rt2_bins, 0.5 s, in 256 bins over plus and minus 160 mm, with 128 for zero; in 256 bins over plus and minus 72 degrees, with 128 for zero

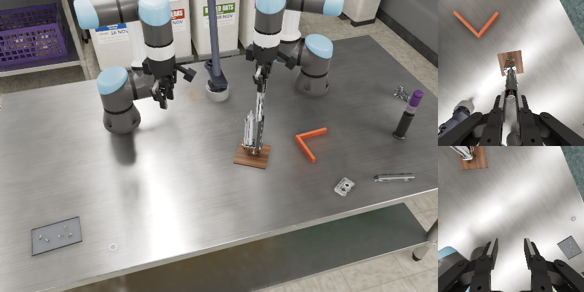R 389 -261 341, 0 0 -100, 82 -57 0, 40. L 391 38 330, 0 -1 -100, 76 -64 0, 14. Camera 1279 -348 1043, -67 19 -72, 27 96 -1

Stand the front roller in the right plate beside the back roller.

0 128 128 128 128 128 128 135 128 128 118 128 128 128 255
